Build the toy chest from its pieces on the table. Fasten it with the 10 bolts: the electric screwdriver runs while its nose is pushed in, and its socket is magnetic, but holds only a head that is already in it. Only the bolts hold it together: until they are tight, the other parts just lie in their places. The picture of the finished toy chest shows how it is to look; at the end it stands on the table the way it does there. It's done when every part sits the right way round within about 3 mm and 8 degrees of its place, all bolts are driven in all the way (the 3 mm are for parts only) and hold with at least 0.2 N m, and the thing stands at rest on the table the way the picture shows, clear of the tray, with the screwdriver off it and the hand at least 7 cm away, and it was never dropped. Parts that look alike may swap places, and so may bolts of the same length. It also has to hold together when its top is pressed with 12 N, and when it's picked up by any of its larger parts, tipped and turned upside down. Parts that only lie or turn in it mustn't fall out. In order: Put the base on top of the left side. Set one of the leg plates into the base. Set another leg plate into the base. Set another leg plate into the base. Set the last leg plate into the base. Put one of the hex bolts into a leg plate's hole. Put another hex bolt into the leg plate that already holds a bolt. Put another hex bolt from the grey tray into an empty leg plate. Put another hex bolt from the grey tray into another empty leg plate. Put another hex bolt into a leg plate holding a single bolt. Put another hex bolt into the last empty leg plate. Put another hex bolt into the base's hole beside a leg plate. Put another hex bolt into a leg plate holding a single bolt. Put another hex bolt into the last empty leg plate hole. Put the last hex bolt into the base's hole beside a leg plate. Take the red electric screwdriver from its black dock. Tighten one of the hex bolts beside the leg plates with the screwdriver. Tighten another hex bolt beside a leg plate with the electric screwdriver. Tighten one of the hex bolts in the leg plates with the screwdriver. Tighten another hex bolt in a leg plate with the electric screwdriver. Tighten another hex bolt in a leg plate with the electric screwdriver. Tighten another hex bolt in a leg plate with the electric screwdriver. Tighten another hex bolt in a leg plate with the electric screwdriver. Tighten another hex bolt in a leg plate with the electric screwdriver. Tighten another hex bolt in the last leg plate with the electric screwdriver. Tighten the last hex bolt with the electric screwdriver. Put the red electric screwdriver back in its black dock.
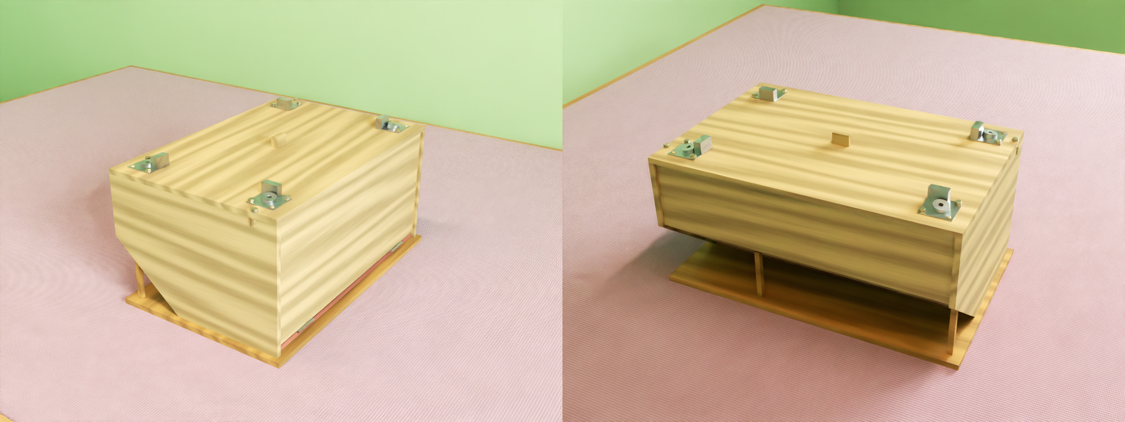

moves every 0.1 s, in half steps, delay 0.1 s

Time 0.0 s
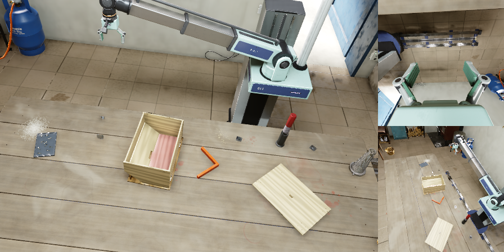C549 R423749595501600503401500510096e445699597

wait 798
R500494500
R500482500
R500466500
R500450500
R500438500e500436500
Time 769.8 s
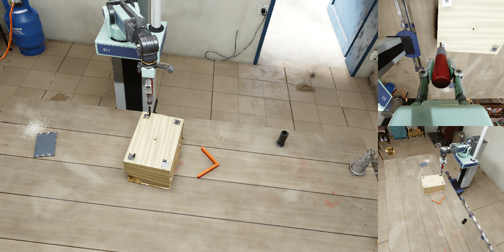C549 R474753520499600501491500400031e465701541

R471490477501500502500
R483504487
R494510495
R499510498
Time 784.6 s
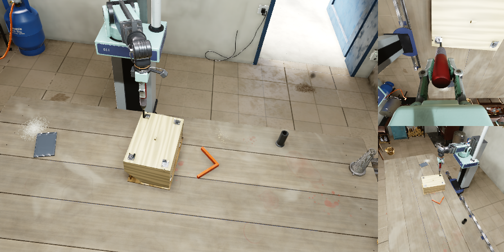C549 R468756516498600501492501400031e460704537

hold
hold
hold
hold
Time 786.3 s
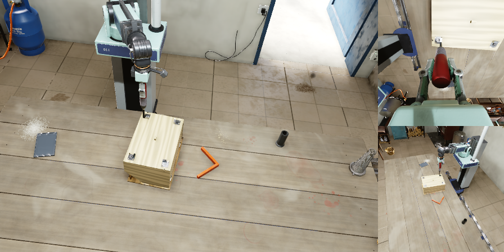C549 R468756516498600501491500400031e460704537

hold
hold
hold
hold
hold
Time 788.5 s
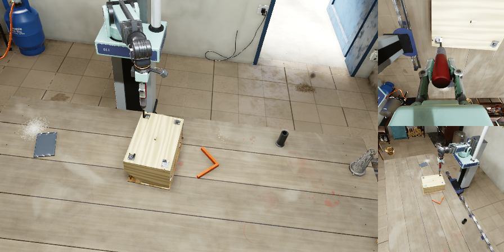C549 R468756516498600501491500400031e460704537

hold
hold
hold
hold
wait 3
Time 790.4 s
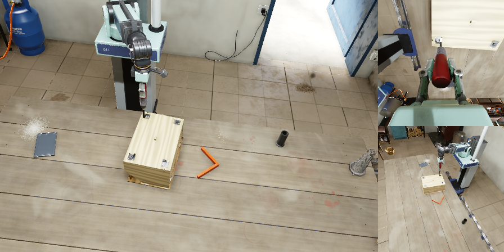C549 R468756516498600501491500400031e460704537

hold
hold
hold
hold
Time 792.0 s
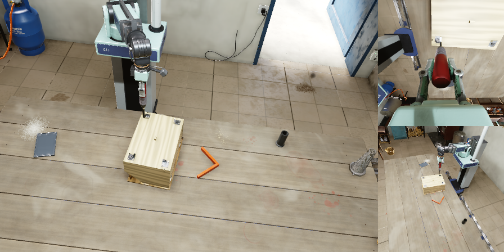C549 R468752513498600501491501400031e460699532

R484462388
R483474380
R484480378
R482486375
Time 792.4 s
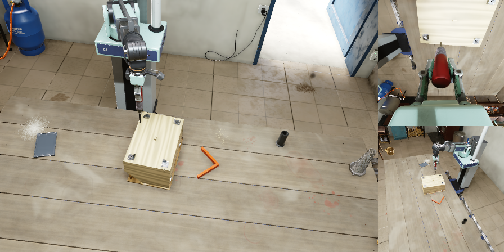C549 R465746497498600502491501400031e459695518

R480492376
R478498376
R479506382
R482512400
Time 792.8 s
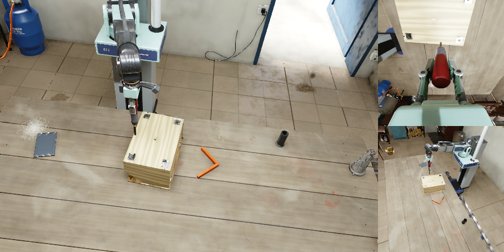C549 R462744476498600502491501400031e456693498

R487518423
R491522450
R496522471
R498518487
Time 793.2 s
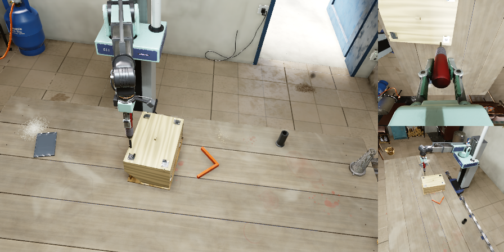C549 R459747461498600502491501400031e454695484

R499514496
R500510500
R500508500
hold
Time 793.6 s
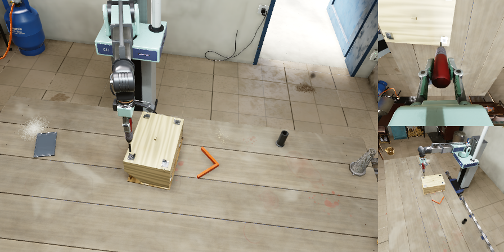C549 R459750460498600501491501400031e454698482

hold
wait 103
R498498501
R497502502499500498500
R493506505
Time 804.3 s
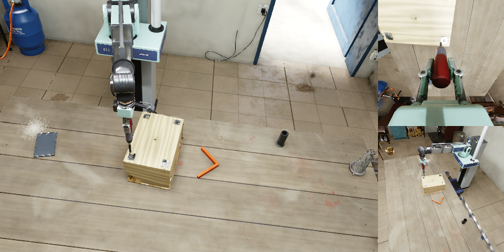C549 R459751460498600501491501400031e454698482

R491508504
R492508503
R497506502
R500506500
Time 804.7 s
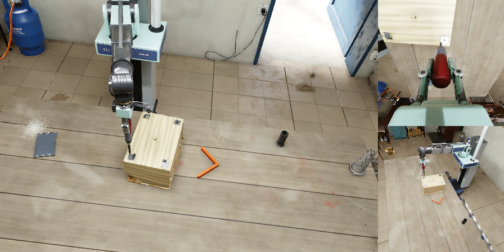C549 R458753460499600501491501400031e453700483

hold
R502504499
R502504499
R502508499
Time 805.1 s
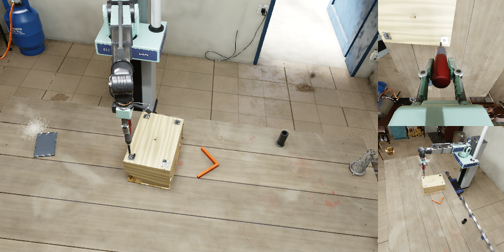C549 R458753460499600501491500400031e453700483

R500512497
R500516497499500498500
R500518497
hold
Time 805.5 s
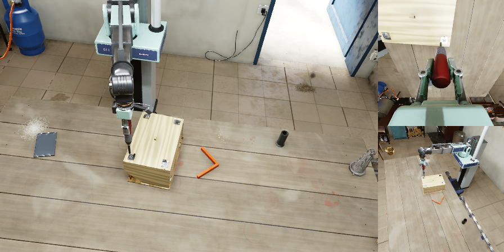C549 R458754460499600500491500400031e453701483

hold
R501514502
R503500498502500499500
R502500496
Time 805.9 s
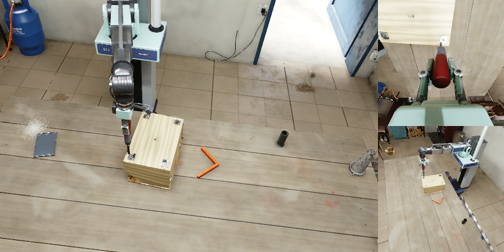C549 R458754460498600500491499400031e453701483

hold
hold
hold
hold
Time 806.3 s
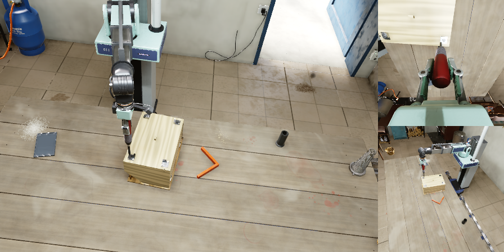C549 R458754460498600500491500400031e453701483

hold
hold
hold
hold
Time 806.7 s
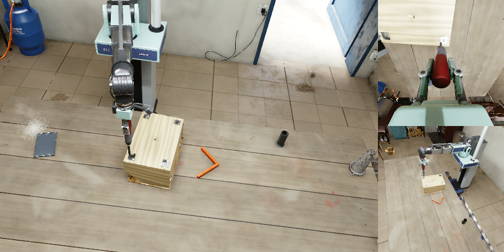C549 R458754460498600500491500400031e453701483

hold
hold
hold
hold
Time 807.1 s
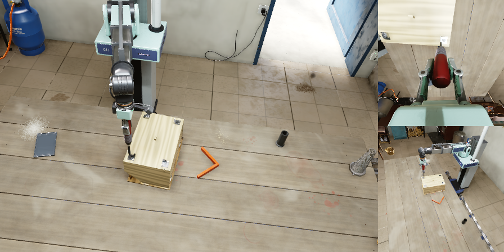C549 R458754460498600500491500400031e453701483

hold
hold
hold
hold
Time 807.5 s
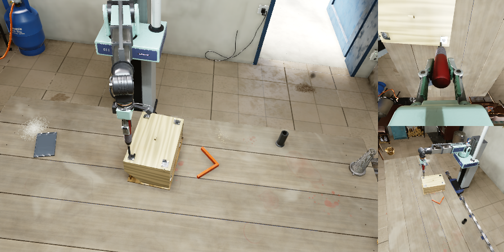C549 R458754460498600500491500400031e453701483

hold
hold
hold
hold
hold
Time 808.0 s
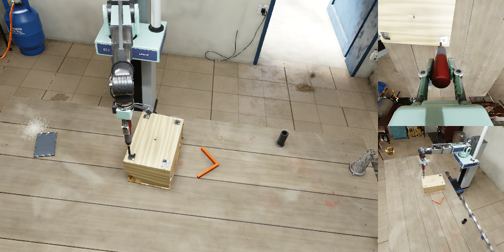C549 R458754460498600500491500400031e453701483

hold
hold
hold
hold
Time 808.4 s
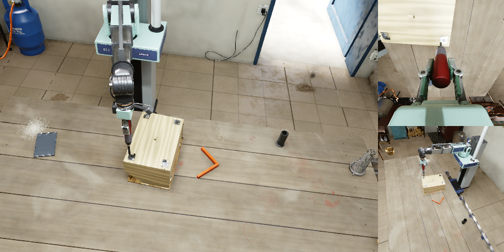C549 R458754460498600500491500400031e453701483

hold
hold
hold
hold
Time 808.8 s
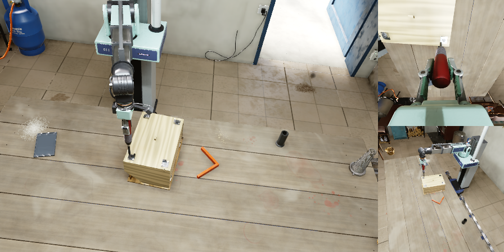C549 R458754460498600500491500400031e453701483

hold
hold
hold
hold
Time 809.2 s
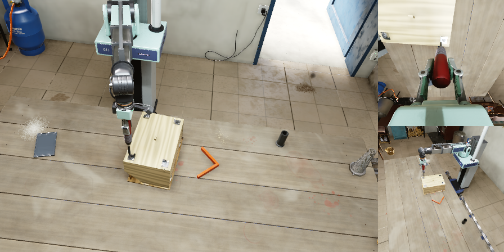C549 R458754460498600500491500400031e453701483

hold
hold
hold
hold
hold
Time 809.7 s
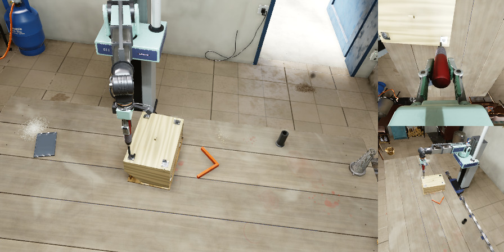C549 R458754460498600500491500400031e453701483

hold
hold
hold
hold
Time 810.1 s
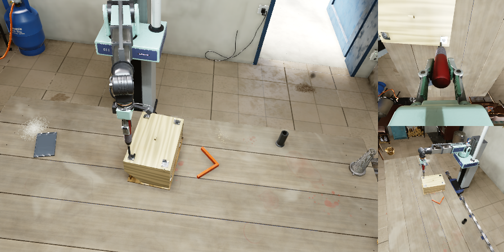C549 R458754460498600500491500400031e453701483

hold
hold
hold
hold
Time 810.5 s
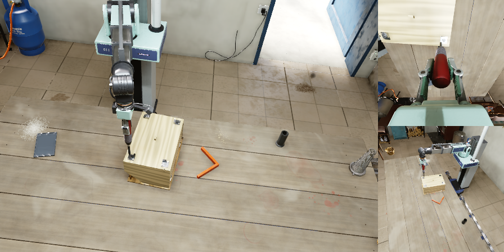C549 R458754460498600500491500400031e453701483

hold
hold
hold
hold
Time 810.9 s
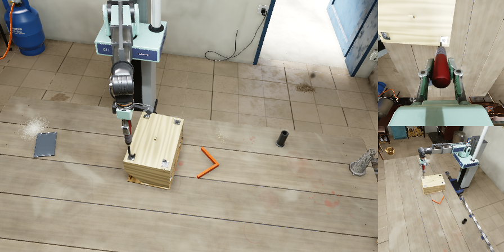C549 R458754460498600500491500400031e453701483

hold
hold
hold
hold
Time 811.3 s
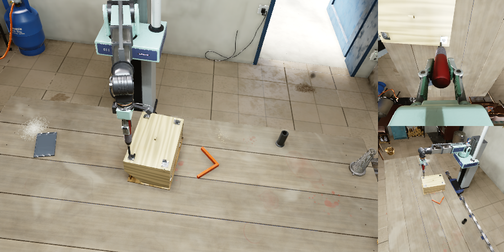C549 R458754460498600500491500400031e453701483

R500502500499500498500
R500504500
R500506500
hold
R500502500
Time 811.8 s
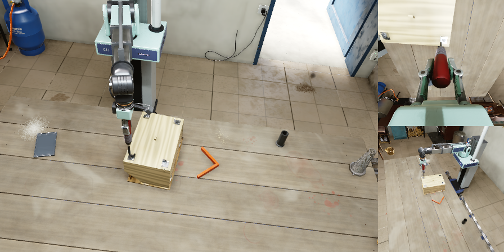C549 R458754460498600500491500400031e453701483

R500498500
R500496500
hold
R500500500
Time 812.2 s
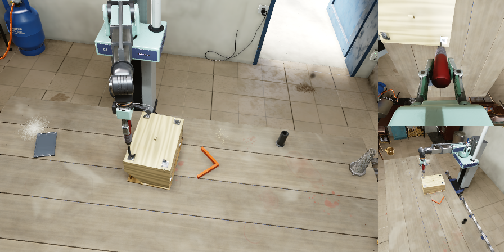C549 R458754460498600500491500400031e453701483

R500504500
R500506500
R500510500502500499500
R502514499
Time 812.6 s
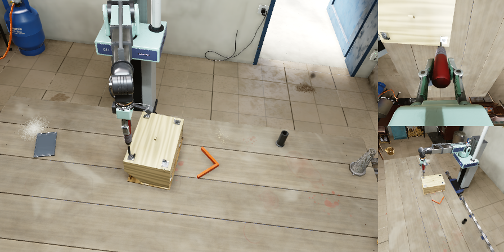C549 R458754460498600500491500400031e453701483

R502514499
R500512500
hold
hold
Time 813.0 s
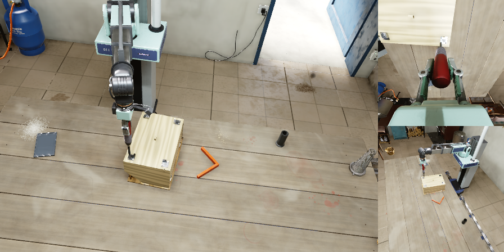C549 R458755460498600500491500400031e453702483

hold
hold
R503510500
hold
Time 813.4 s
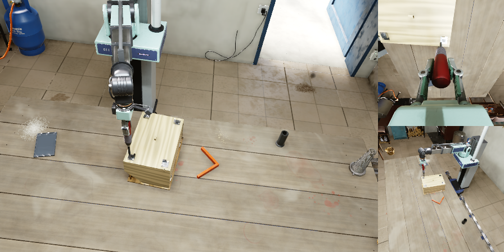C549 R458755460499600500491500400031e453702483

hold
hold
hold
hold
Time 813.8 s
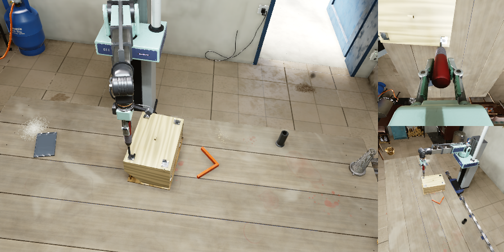C549 R458755460498600500491500400031e453702483

R500508500
R500510500
hold
hold
